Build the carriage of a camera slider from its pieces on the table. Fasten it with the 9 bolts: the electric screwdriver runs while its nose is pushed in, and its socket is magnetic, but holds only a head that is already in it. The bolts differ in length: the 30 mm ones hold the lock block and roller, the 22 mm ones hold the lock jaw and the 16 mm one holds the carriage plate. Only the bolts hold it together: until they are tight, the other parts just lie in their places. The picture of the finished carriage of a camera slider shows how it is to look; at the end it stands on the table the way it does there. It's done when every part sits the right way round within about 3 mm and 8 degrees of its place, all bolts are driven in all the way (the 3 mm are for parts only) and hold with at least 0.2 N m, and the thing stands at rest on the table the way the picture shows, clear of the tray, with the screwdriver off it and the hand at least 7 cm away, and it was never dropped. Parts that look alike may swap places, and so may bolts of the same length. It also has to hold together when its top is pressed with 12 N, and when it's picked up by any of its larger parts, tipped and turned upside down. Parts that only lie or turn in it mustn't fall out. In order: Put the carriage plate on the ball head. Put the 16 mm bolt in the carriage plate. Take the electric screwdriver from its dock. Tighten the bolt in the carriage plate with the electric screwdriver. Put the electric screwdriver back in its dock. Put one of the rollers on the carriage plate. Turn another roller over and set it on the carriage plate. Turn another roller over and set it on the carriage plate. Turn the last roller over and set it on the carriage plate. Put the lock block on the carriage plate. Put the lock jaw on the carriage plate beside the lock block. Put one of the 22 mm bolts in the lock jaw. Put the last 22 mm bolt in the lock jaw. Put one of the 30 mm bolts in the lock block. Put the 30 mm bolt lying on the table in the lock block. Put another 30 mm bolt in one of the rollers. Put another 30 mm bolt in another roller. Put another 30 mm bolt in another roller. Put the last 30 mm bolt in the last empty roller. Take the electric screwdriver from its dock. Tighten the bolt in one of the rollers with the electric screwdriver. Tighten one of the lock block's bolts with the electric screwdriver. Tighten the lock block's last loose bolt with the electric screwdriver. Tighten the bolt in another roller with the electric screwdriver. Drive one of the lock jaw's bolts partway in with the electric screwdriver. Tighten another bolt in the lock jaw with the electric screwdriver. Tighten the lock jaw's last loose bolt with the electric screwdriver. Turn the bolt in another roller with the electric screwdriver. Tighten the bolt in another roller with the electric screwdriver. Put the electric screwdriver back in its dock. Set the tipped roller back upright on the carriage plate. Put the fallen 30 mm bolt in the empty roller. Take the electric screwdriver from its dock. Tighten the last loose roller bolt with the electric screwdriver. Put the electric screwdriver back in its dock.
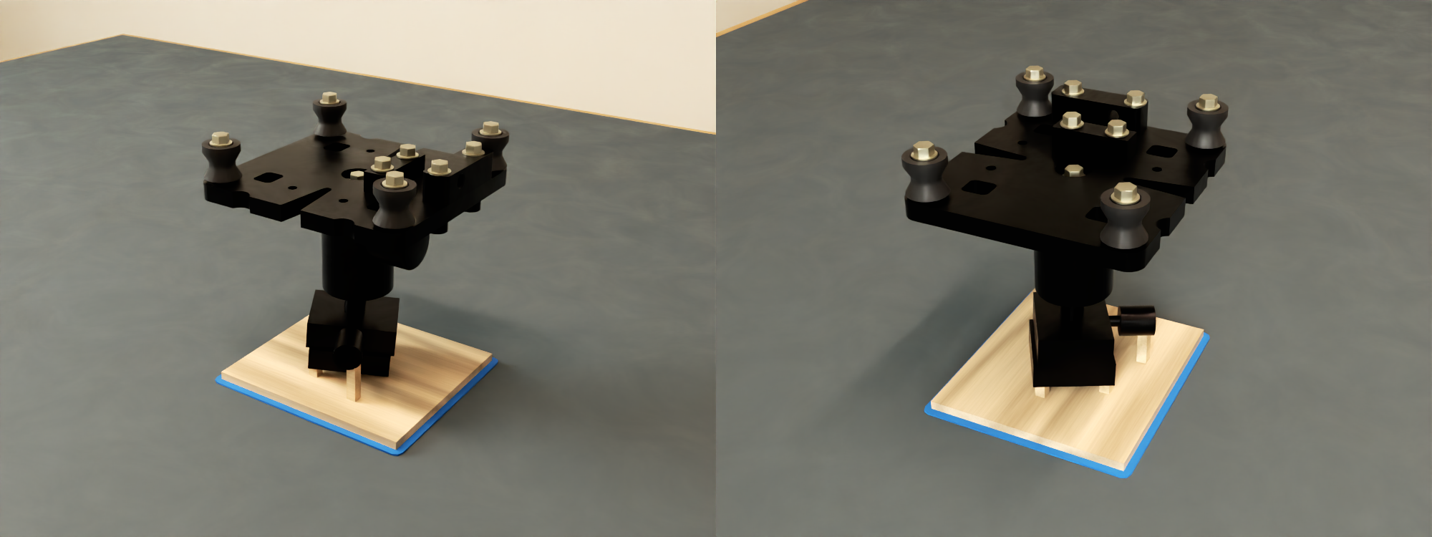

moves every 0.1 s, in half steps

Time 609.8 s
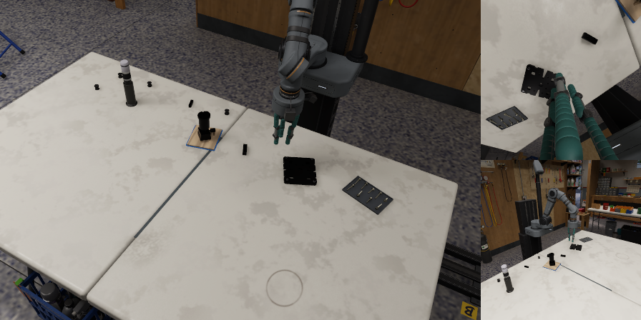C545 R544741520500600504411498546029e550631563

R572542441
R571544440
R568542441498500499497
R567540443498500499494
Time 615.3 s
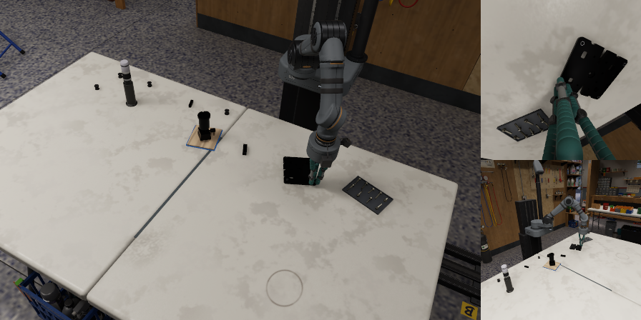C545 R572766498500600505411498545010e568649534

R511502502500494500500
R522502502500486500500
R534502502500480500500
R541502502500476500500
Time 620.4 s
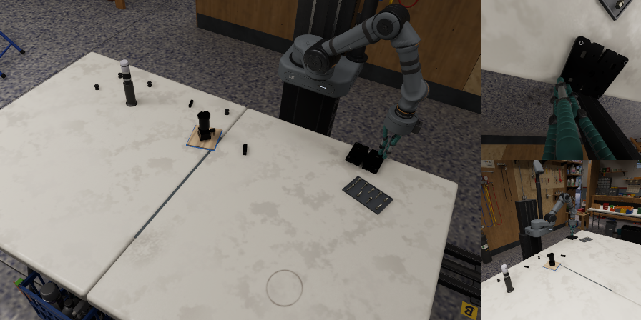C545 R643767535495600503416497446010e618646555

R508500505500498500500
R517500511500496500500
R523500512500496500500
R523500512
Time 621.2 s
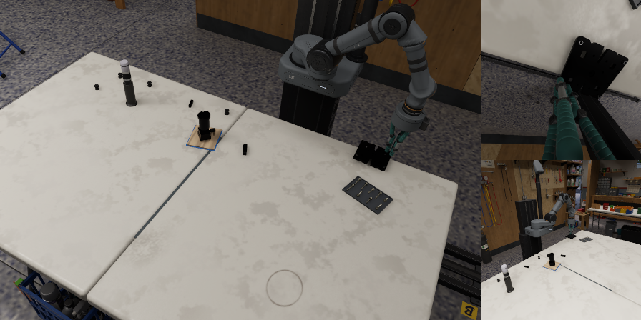C545 R651767540494600502419497442010e624647558

R511500509501498498500
hold
R500498500
hold
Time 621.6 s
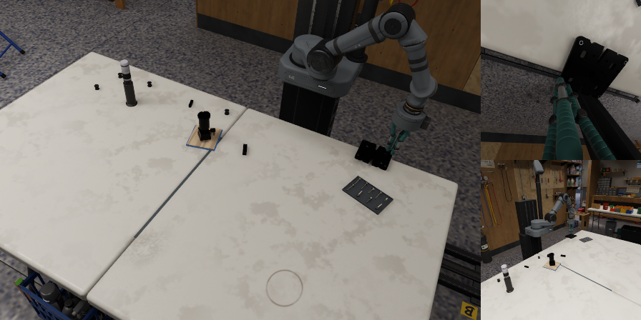C545 R652767541495600503419498441010e624647559

hold
hold
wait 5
R500500500499500502515
R500500500500500500511
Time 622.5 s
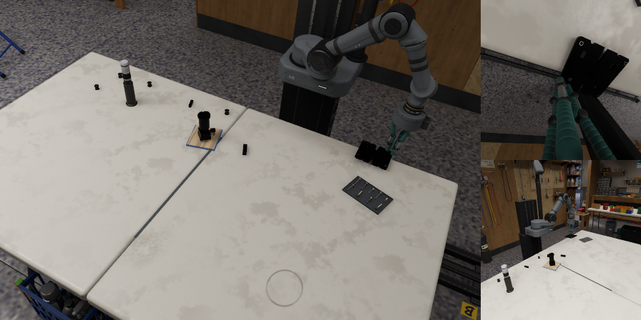C545 R652767541495600503419497441017e625647559

R500500500500500500500
hold
hold
hold
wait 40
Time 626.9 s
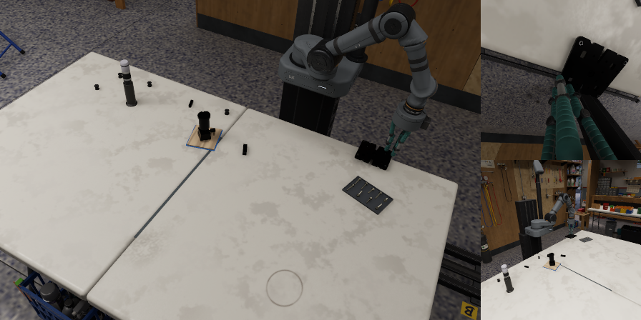C545 R652767541495600503419497441022e625647559

R500488500
R501472498
R500462500497500501500
R501460503496498502505
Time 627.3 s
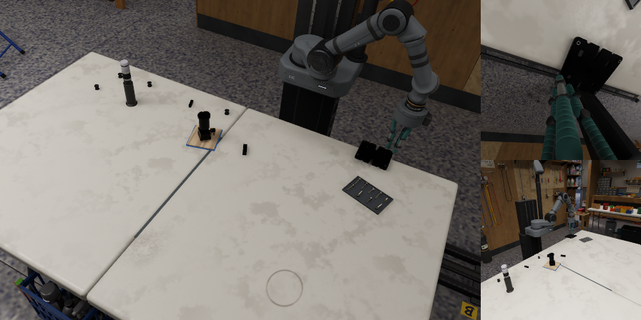C545 R652762540495600502419497441022e622644560

R497468508487494509500
R495476511478492517500
R494480517469488523500
R492480516462486526500
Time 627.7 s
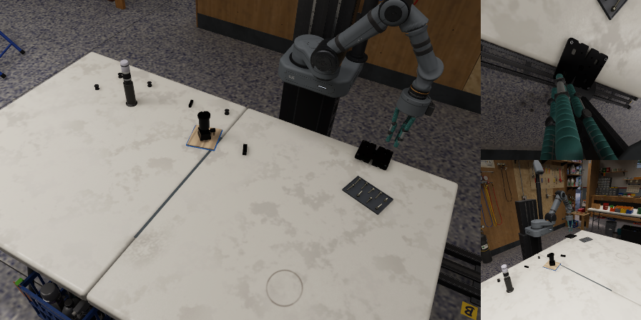C545 R651756543485598487424481438027e625640569

R491480518461484528500
R492480516460484529505
R492484516459486528500
R492492516459486528504
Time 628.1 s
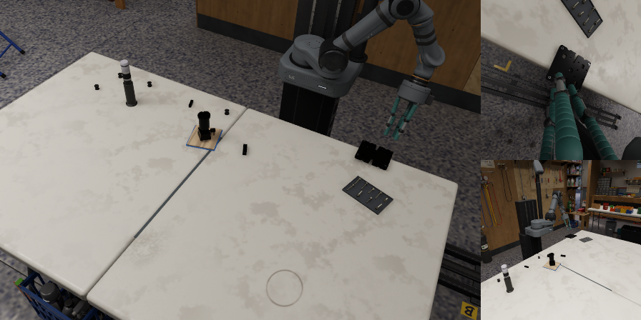C545 R649752546470586458437449441031e635641583

R494498517459486531500
R493504519461488532500
R493512519461488532500
R490520520461488532500
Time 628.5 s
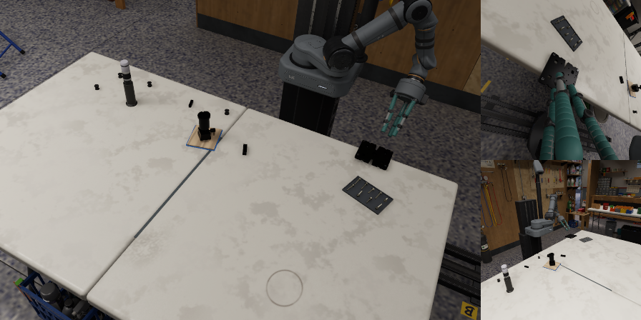C545 R648753550458562433457422455033e653654597

R492528521463490533500
R494536520464492531503
R494542517465492533500
R494544517465492533500
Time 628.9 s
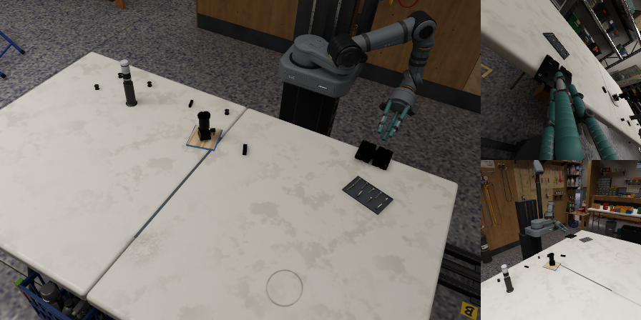C545 R646760554452530418481405477036e670680612

R494542517466492531500
R494540517470492529500
R491534511478494524500
R491526504483496515500
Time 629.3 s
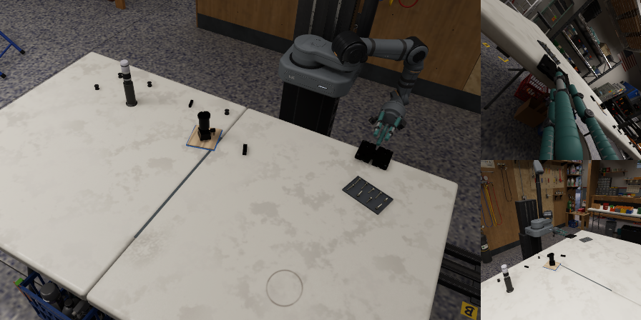C545 R645768558452499412503400499036e675710621

R490514494490498508500
R489506484497498505500
R492502483
hold
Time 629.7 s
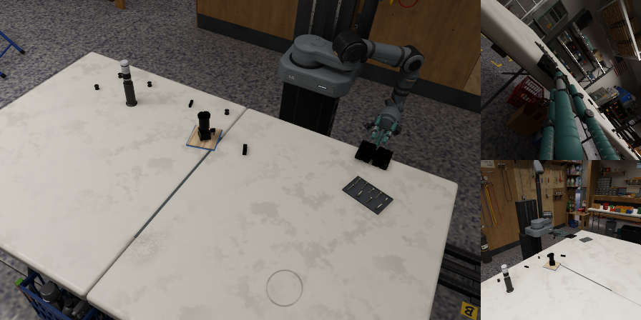C545 R643770555453493412508400504036e674717620

hold
hold
hold
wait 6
R498500496
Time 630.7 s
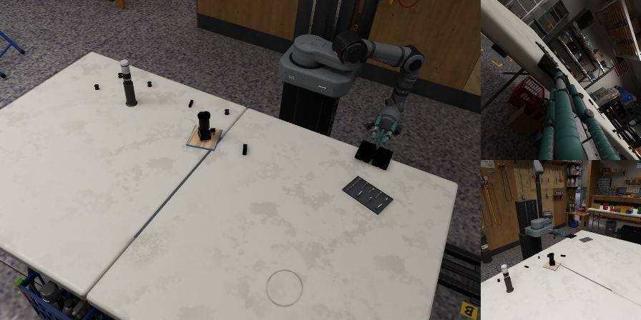C545 R643770555454493412507400504036e674716620

R493498489
R490496482503500499500
R488496481
R488498481
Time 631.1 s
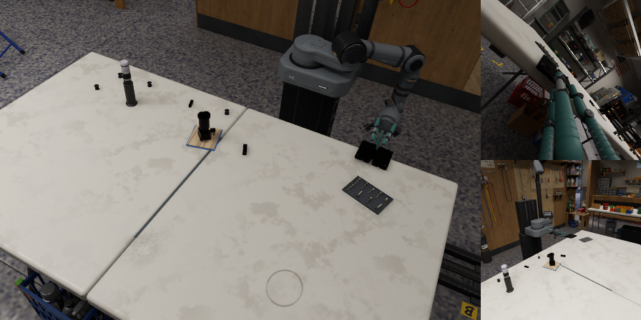C545 R641770552454495412507400502036e674715617

R488496481
R489496479
R490498482
R492500486
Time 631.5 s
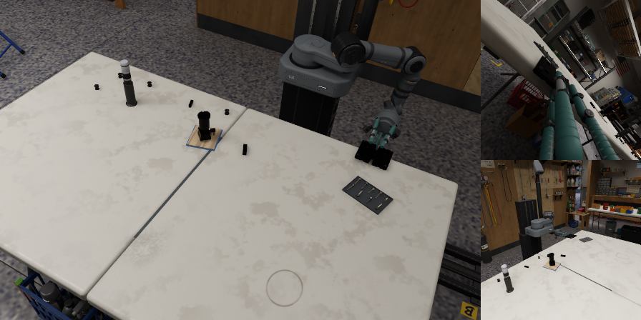C545 R638769548454495412507400502036e673714613

R495500492
hold
hold
R502500501500500500464
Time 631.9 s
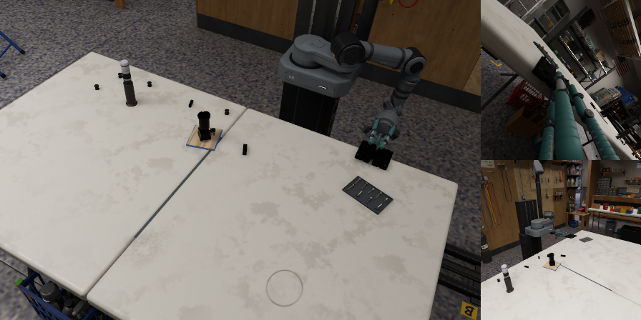C545 R638769547454495412507400502036e673714612

hold
R500500500
hold
hold
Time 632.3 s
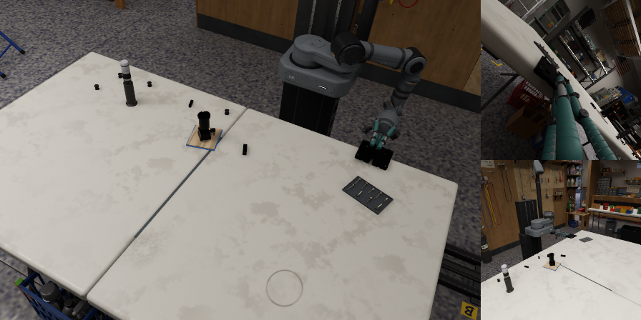C545 R638769547454495412507400502017e673714612

hold
hold
hold
hold
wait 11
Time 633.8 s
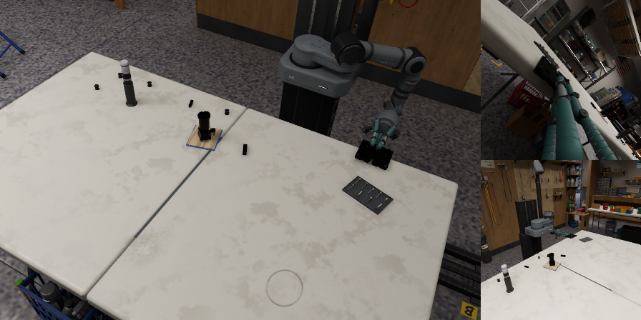C545 R638769547453495412507400502016e673714612

R500488500
R502470501
R502454501
R499446502
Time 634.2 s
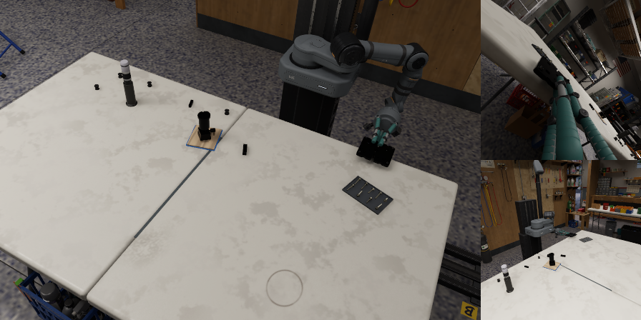C545 R638764547454496411507400501016e674708613

R497444501
R497446498
R481452493496504502500
R451464484496510502500
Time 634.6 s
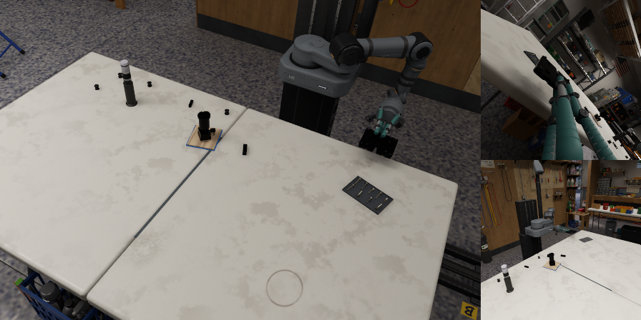C545 R637753546453496412507400501016e673697612

R427474473497514501500
R414480465498516499500
R409482464498518499500
R409484464497520501500
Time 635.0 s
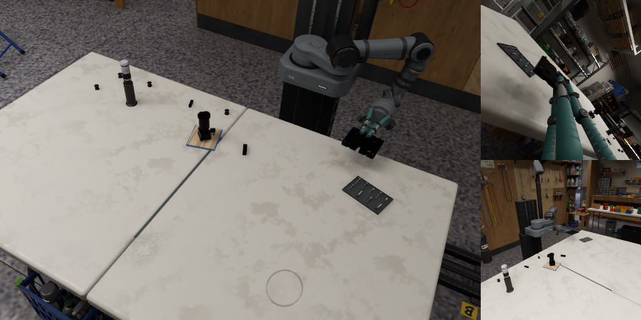C545 R619748539443495418506400501016e670693601

R411486465497518501500
R410486467498518499500e482498427
R409486469500518500500
R407486468500518500500
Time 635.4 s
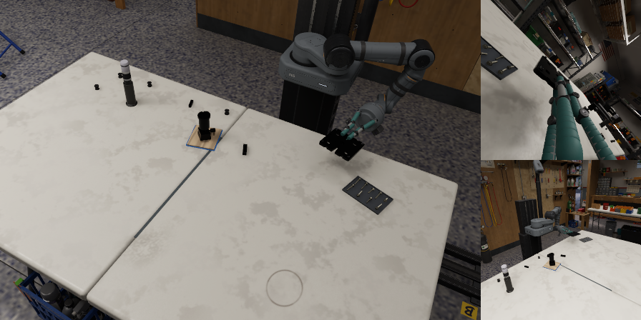C545 R600745532433495426506400501016e665692585

R408488466498516499500
R410484470497518501500
R412484471499518502500
R411484468500516500500
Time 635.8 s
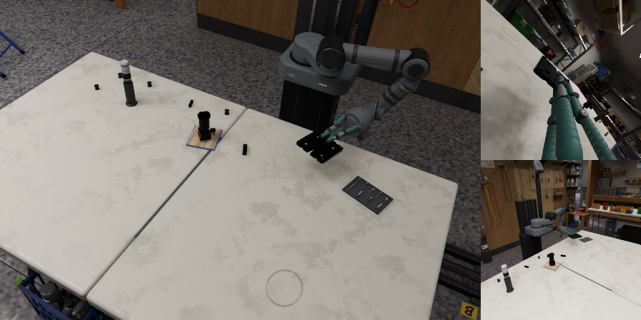C545 R580743525424496435505400500016e655690567

R409484464498516499500
R409484464497518501500
R409486469499518502500
R406486474499518502500
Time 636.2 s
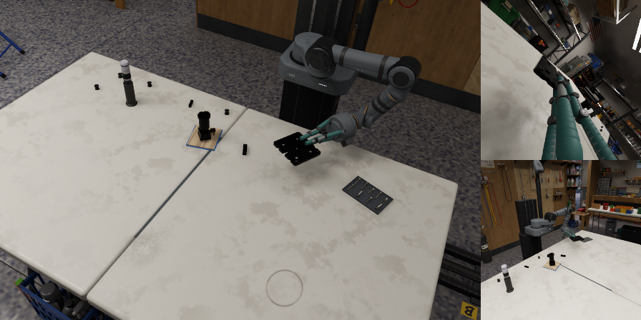C545 R560740517416496446505400500016e638686547

R403484482497520501500
R401484492497522501500
R404486503500522500500
R406486519500524500500
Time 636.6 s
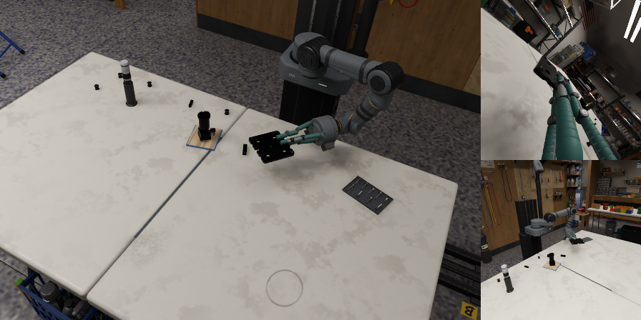C545 R539737515408497461504400499016e617682532

R407488531497526501500
R409492540499526502500
R411492551499526502500
R417492561500526500500
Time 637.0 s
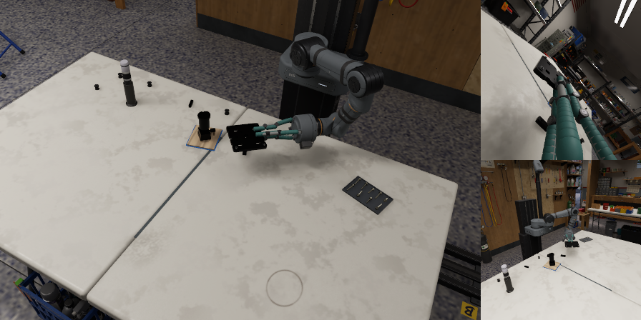C545 R519735523402497479503400499016e599680525

R422494567498528499500
R427494567500528500500
R428496566500526500500
R425494566499526502500
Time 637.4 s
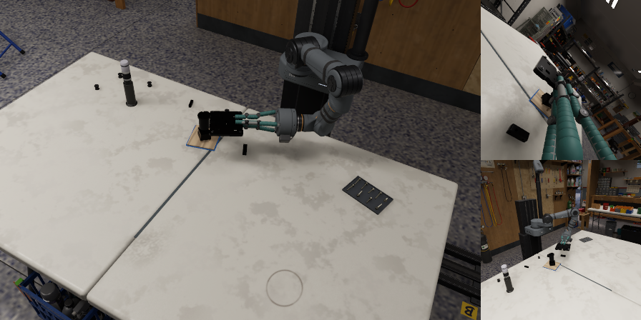C545 R502734537400498499502400499016e582679521

R425492566499528502500
R426494565500526500500
R437500555500522500500
R453510541500516500500
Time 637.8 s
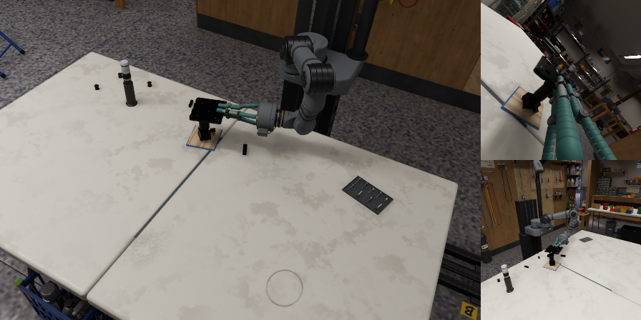C545 R487734551402499518501400499016e561678521

R473520523500510500500
R490528508
R500524500
hold
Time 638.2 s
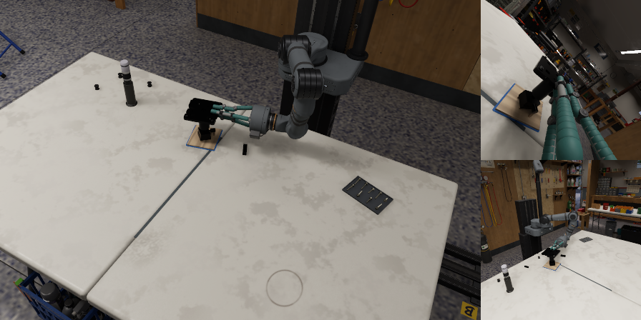C545 R483739554403499523501400499016e556683521

hold
hold
hold
R500500500501500503500
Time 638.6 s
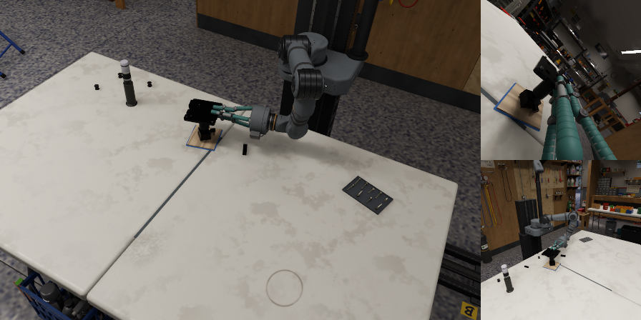C545 R483739554403500522500400499016e556683521

hold
hold
hold
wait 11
R503498499499500502500
